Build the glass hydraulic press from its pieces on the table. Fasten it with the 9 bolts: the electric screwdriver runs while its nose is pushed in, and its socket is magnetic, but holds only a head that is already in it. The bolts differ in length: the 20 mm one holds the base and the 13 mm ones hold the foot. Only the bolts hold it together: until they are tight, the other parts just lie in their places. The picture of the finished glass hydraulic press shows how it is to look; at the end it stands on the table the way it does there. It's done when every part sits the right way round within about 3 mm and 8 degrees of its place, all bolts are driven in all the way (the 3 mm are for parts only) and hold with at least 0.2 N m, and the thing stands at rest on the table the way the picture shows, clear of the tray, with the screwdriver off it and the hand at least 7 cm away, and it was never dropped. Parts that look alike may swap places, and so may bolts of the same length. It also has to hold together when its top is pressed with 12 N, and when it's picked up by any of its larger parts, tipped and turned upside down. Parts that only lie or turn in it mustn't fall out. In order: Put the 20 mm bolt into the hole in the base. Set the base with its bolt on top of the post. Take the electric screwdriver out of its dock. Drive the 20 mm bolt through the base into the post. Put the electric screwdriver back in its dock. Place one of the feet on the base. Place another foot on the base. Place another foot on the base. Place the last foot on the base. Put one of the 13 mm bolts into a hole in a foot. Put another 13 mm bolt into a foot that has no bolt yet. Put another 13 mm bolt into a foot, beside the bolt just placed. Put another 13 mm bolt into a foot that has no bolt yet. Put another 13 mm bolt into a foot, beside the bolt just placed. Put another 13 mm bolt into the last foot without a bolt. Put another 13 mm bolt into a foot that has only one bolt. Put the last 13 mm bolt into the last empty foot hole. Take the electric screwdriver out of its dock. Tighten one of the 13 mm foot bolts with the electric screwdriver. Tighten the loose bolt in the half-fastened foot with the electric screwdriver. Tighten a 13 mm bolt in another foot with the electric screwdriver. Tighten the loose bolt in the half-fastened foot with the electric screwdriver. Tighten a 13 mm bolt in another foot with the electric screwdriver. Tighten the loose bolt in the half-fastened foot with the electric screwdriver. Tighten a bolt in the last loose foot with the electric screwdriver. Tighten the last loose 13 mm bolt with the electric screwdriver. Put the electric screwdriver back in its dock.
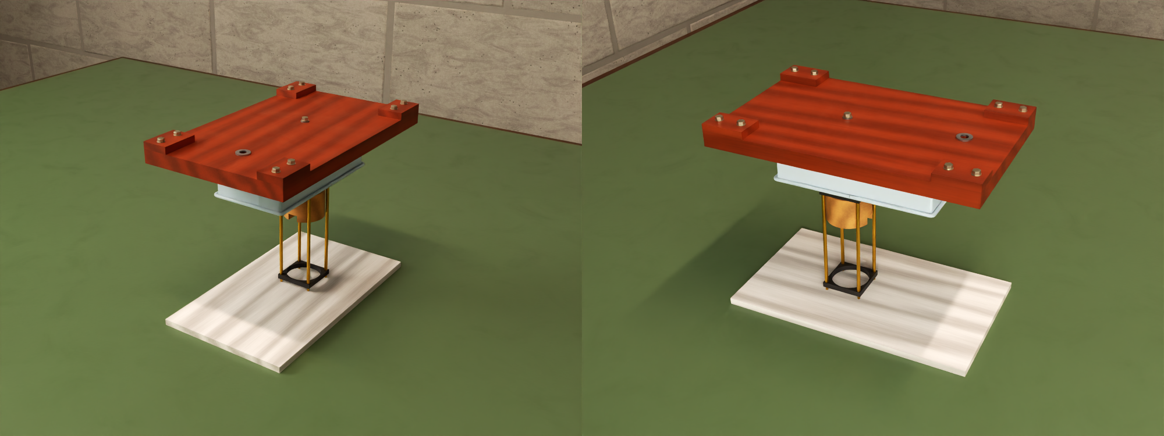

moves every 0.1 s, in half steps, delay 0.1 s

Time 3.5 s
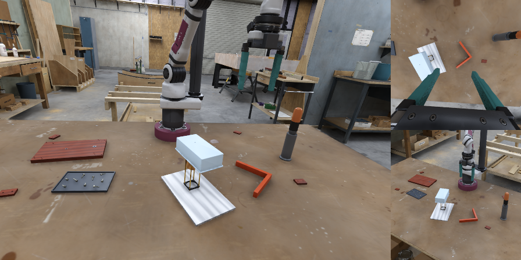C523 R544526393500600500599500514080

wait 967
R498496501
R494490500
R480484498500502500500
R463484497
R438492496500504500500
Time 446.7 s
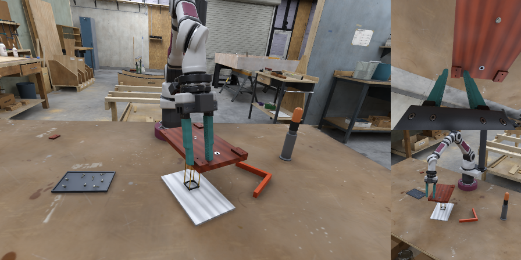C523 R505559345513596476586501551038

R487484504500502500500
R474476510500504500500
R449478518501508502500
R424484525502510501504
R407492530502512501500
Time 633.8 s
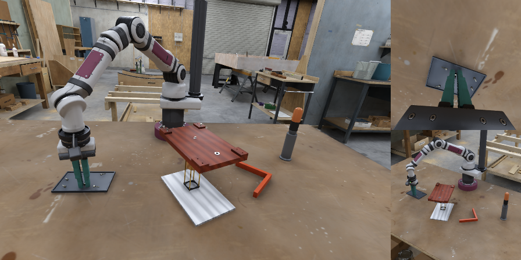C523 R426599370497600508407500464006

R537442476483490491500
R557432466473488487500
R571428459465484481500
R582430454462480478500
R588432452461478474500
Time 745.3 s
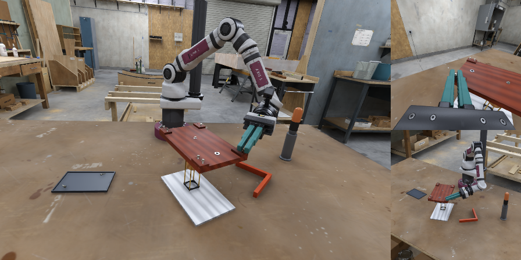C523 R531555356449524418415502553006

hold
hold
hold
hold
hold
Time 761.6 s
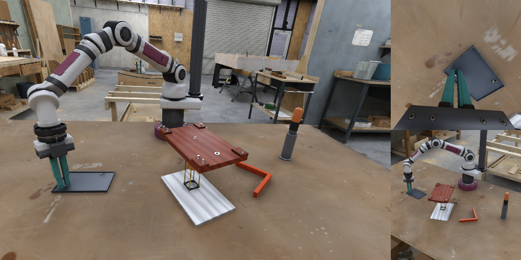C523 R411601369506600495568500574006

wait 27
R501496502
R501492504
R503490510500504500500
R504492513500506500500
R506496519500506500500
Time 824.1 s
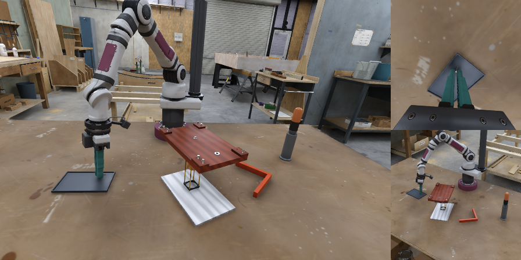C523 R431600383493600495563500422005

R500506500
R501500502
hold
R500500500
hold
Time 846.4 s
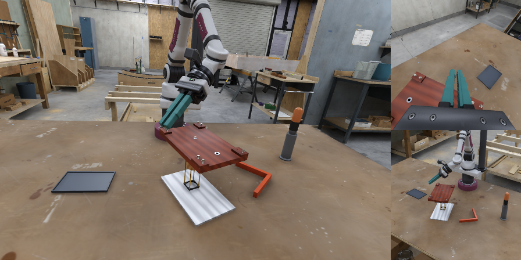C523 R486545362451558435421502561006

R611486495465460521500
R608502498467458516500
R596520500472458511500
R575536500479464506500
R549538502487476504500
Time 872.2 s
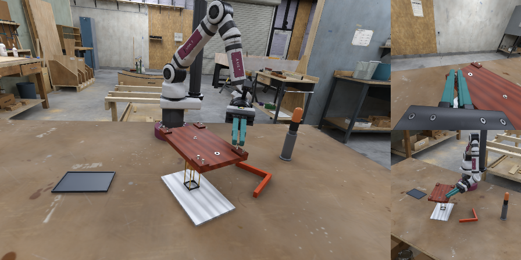C523 R529553360480524405402501521006

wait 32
R502500499
R501500498
R499498498
hold
hold
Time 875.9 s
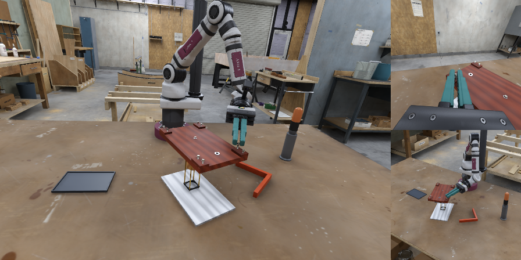C523 R529553360480524405402501521006

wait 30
R500502500
hold
R500502500
hold
R500502500
hold
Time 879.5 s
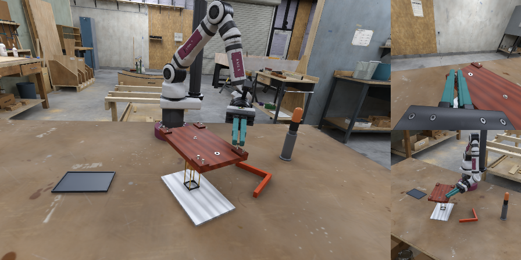C523 R529553360480524405402501521006

hold
R500502500
hold
hold
R500502500
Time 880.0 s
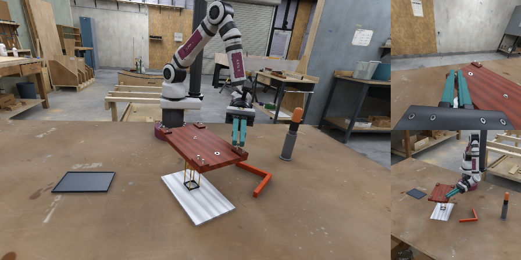C523 R529554360480524405402501521006

hold
hold
R500502500
hold
hold
hold
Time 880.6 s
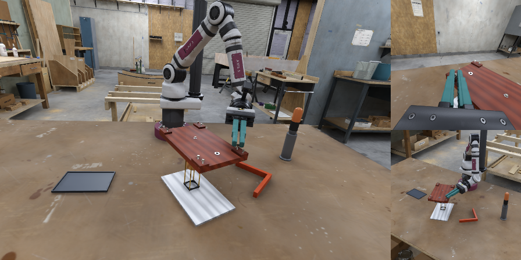C523 R529554360480524405402501521006

R500502500
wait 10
R500502500
hold
hold
R500502500
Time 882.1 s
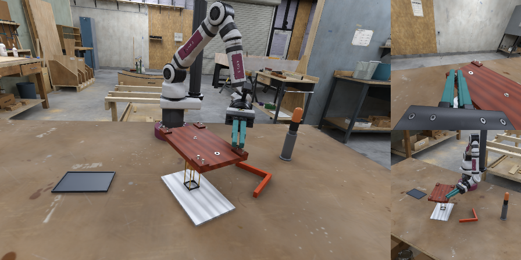C523 R529555360480524405402501521006

hold
hold
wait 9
R500500500500500500515
R500500500500500500504
hold
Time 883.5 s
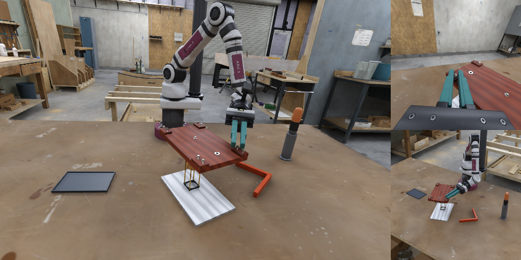C523 R529555360480524405402501521017

hold
hold
hold
hold
hold
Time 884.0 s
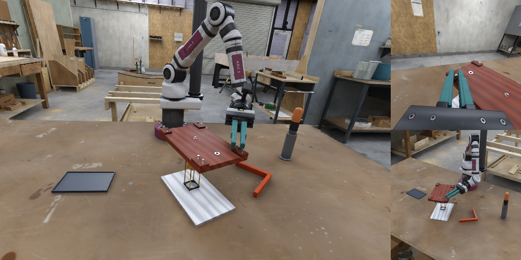C523 R529555360480524405402501521010

hold
hold
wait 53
R502494499
R504486501502502499500
R512476505508504498500
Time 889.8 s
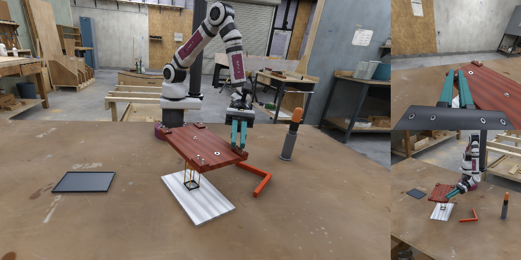C523 R529554360480524405402501521010

R524468511513506496500
R539466519521510494500
R554470527529514491540
R567476536536518489540
R576480544542518485540
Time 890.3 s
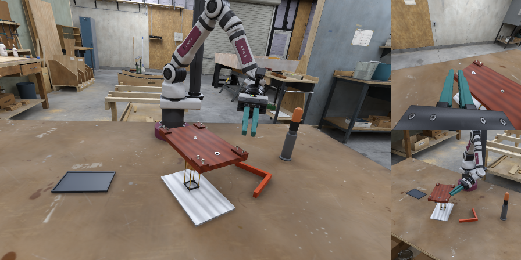C523 R537547364474539411404502528010

R585484552545520482535
R589486559548522479500
R589488567549522475500
R588488576548522473500
R586490583548522471500
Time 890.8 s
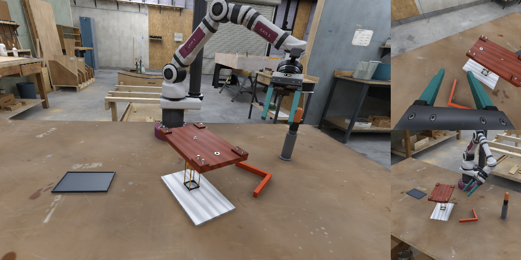C523 R559543379470574440412502547056

R583492588548524471500
R580496591547524469500
R579498593546524465500
R575500596543524464500
R571504597541524462500
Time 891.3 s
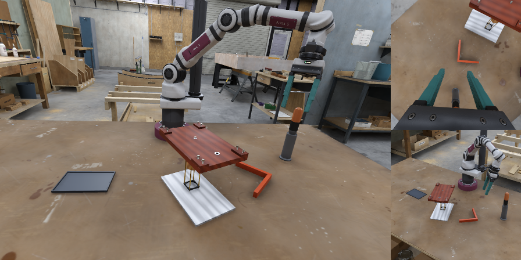C523 R580540402486597481423501564056

R570508598541524462500
R565510595539522463500
R554514588533520465500
R541516571525518472500
R525516549517514480500
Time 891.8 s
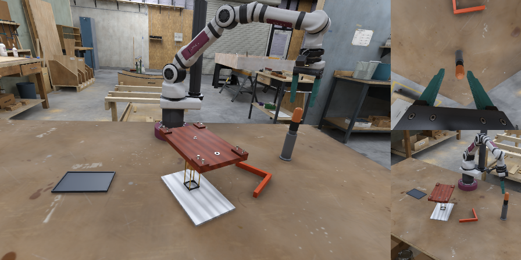C523 R598542427517598513437500578056

R512514526509508489500
R501510510
hold
hold
hold
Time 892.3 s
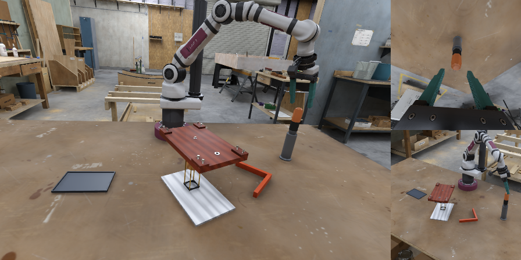C523 R602545434528594519442500582056

hold
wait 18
R502506499
R502512499502498499490
R502526499
R502538499501498502500
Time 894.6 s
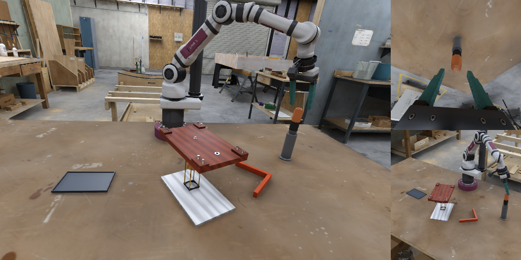C523 R602547434527594520441499581054

R500550500
R500554500
R499558498
R499558498
R498552499
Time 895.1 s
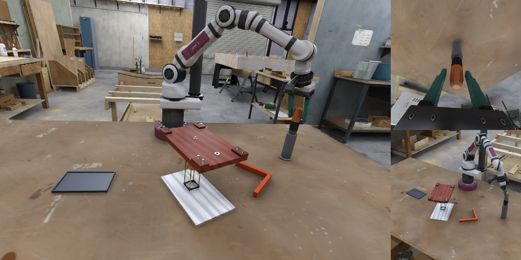C523 R602560434526594521441499581046

R498540499
R498526499
R500514500
hold
hold
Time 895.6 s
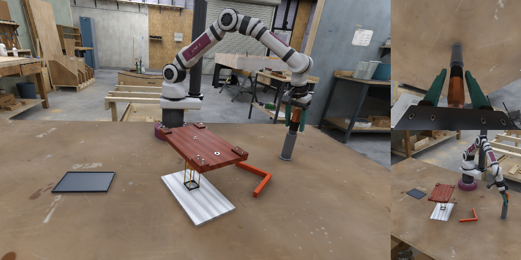C523 R602568434526594521441499581046

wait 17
R500500500500500500460
R500500500500500500460
R500500500500500500460
R500500500500500500461
hold
hold
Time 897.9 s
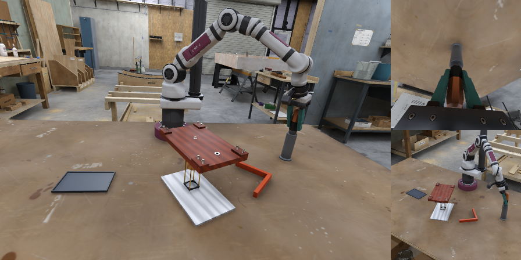C523 R601568434526594521441498581029

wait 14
R502498499
R502496499
R502488499
R502478499
R500466500
R500460500
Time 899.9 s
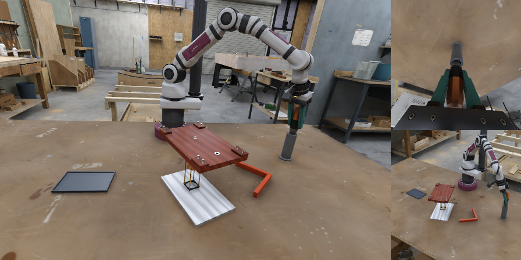C523 R602565434526594520441499581029

R499454498
R499442498
R498430501
R498416501
R493408498
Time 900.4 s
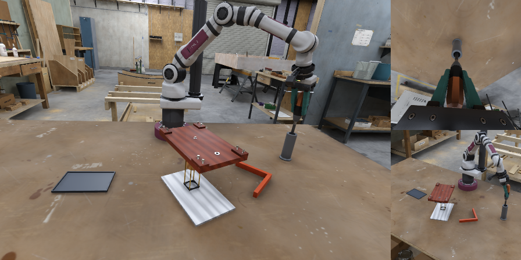C523 R601550434526594520441499581029

R483406484
R472416471
R457434455500502500500
R441450443
R428462434500502500500
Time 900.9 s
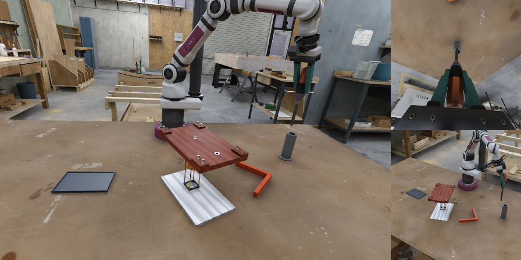C523 R594529426527594520442499581029

R421468432500504500500
R416472438
R412474443501502502500
R407476449501502502500
R404482452501504502500
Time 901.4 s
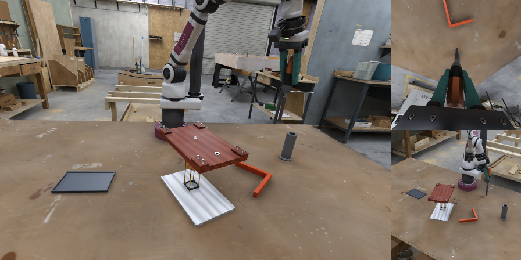C523 R573521410528594520444499583029

R401486457
R399488462501502502500
R398490468501504502500
R396490473
R394490480499502502500
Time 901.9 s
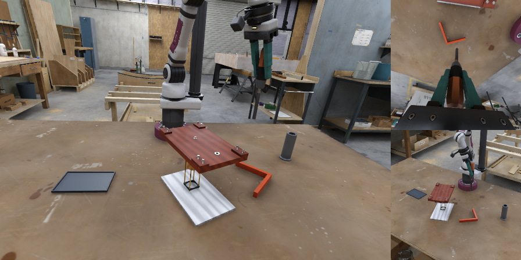C523 R547518400530594519447499585029

R393492486501502502500
R393498493501504502500
R397506498
R407514503501502502500
R424518504501502502500
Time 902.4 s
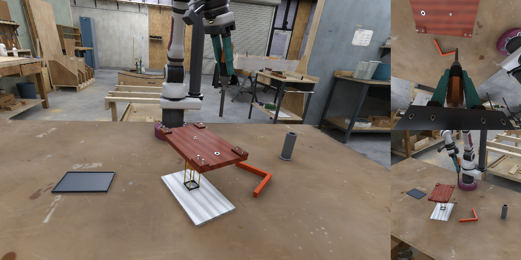C523 R520517398531593518450500586029

R449516505
R472512504
hold
hold
hold
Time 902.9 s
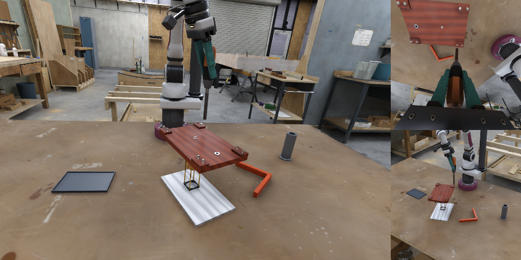C523 R511520399530594518450499587029

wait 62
R498500501
R496502499
R494504495
R491508492
R489508493
R492506494
